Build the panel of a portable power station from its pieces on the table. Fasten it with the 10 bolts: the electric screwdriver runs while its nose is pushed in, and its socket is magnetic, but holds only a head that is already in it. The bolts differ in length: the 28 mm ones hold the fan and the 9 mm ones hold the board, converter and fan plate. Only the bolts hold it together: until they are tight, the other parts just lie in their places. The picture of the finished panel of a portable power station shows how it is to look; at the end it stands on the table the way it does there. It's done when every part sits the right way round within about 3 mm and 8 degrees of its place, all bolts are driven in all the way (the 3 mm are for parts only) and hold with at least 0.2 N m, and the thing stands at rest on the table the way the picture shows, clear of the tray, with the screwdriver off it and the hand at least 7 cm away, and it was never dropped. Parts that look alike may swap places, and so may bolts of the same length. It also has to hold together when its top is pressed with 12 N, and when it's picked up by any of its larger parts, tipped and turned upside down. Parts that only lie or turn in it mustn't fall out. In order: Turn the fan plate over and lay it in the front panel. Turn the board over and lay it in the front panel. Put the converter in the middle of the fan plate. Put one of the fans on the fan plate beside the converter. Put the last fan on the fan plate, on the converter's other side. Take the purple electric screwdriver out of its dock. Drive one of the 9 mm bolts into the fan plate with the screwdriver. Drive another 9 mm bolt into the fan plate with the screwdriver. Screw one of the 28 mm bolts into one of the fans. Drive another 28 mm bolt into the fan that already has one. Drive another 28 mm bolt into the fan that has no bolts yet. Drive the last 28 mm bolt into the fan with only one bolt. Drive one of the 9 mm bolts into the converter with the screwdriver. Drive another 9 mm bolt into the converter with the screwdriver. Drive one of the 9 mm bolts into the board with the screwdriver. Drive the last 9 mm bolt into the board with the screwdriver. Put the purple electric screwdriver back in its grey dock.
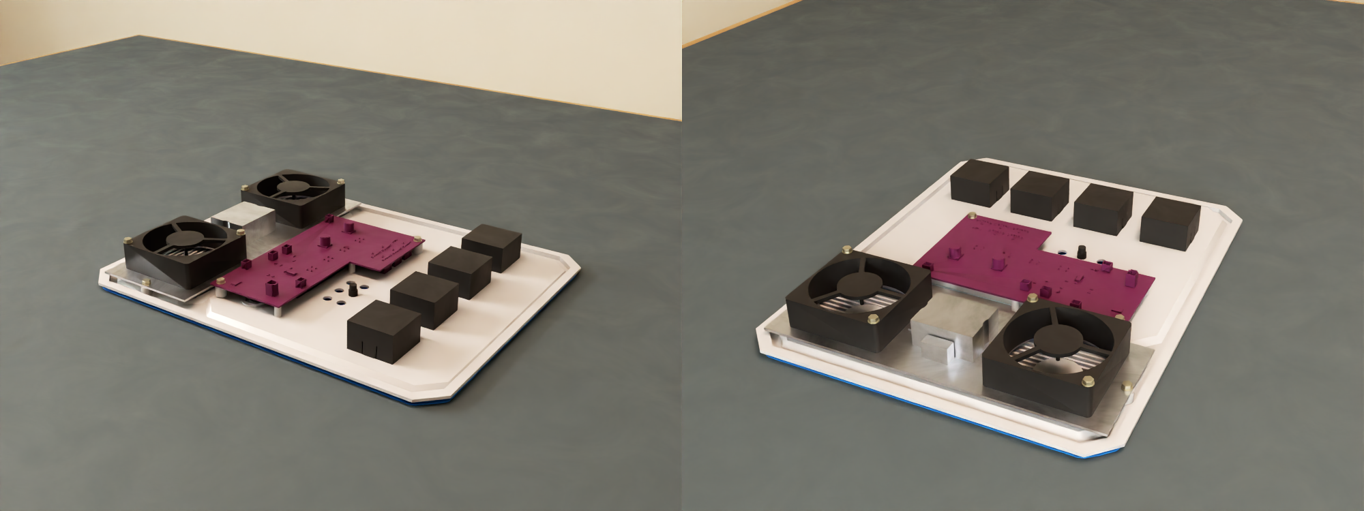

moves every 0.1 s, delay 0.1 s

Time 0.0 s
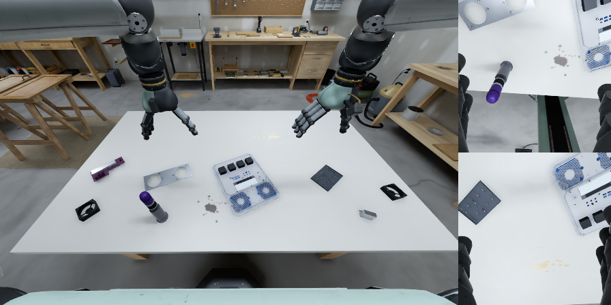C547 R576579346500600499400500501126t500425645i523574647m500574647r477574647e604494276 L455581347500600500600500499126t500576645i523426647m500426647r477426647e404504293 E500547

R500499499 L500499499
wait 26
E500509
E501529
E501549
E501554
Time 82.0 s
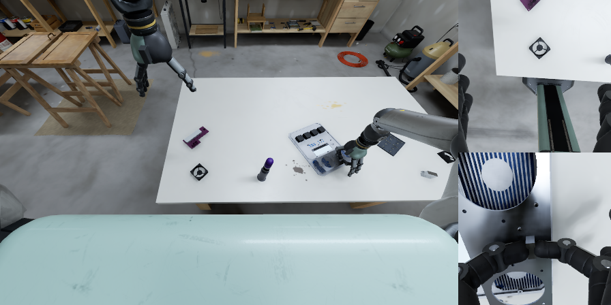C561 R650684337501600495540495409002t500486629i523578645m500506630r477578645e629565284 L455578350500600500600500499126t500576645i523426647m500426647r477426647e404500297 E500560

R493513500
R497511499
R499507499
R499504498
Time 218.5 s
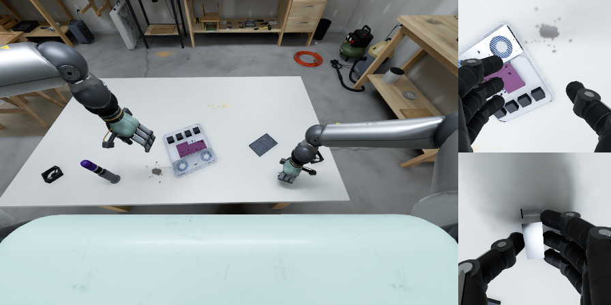C561 R572683318500600500462500407015t500482645i523515647m500515647r477515646e624563292 L415626330500600500402500517063t500542645i523461647m500461646r477461646e368533278 E500560

Rt500509497i500495498m500494498r500495499
hold
hold
hold
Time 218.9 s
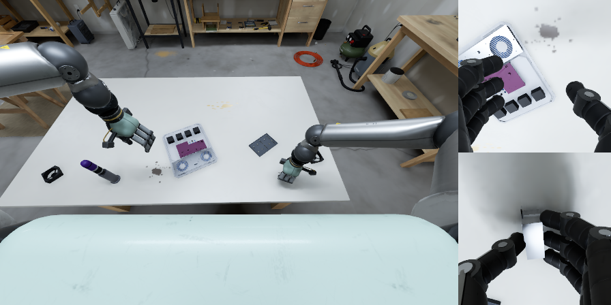C561 R572683318500600500462500407014t500483645i523514646m500515647r477515647e624563292 L415626330500600500402500517063t500542645i523461647m500461646r477461646e368533278 E500560

hold
R501497500
R501495500
R501492499
R501488499
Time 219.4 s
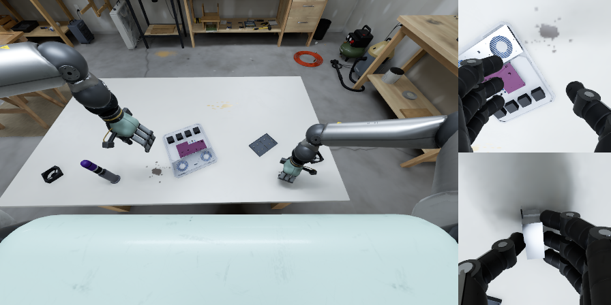C561 R573681318500600500462500407014t500483645i523514646m500515647r477515647e624562292 L415626330500600500402500517063t500542645i523461647m500461646r477461646e368533278 E500560

R501484500
R500481499
R500481499
R500484499
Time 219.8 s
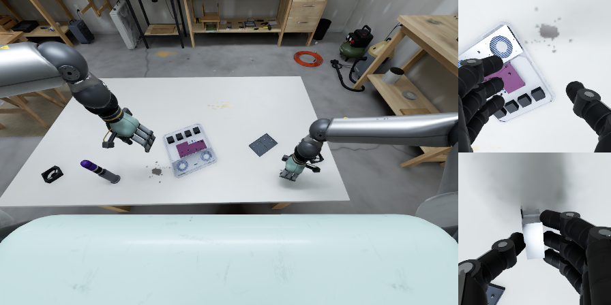C561 R573673319500600500462500408014t500483645i523514646m500515647r477515647e626558290 L415626330500600500402500517063t500542645i523461647m500461646r477461646e368533278 E500560

R500490499
hold
hold
hold
hold
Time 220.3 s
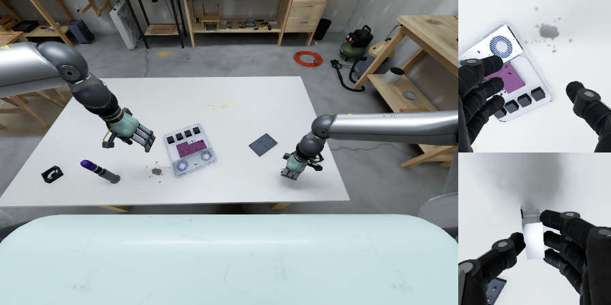C561 R573672318500600500462500407014t500483645i523514646m500515647r477515647e627557289 L415626330500600500402500517063t500542645i523461647m500461646r477461646e368533278 E500560

hold
hold
Ri500496499
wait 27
Lt500499500
Lt500503501i500493501m500496501r500493501
Lt500512503i500474500m500486503r500473501
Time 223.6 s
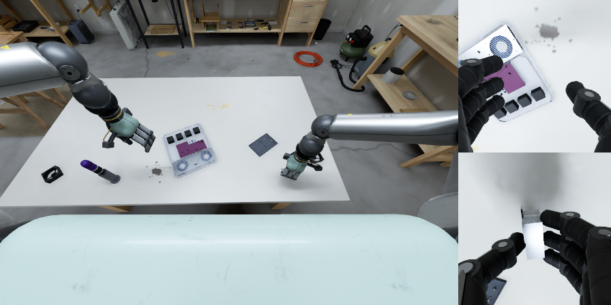C561 R573672318500600500462500407014t500483645i523515647m500515647r477515647e627557289 L415626330500600500402500517064t500542645i523460647m500460646r477460647e368533278 E500560

Lt500525502i500452492m500475502r500452492
Lt500530499i500454488m500471499r500455488
Lt500522498i500464483m500479498r500465484
Lm500489498r500480488
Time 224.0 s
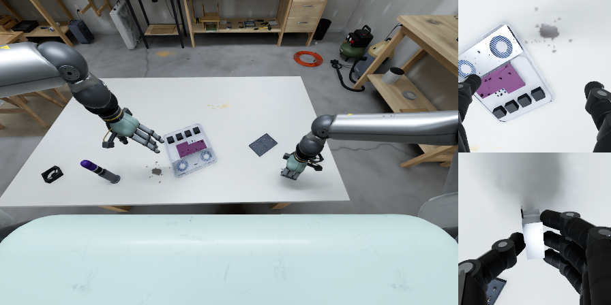C561 R573672318500600500462500407014t500483645i523515647m500515647r477515647e627557289 L415626330500600500402500517122t500570647i523408637m500430648r477409637e368533278 E500560

Rr500495498 Lt500507498i500490492r500489492
Lt500503498i500495496
Li500497498
Li500498499r500499499
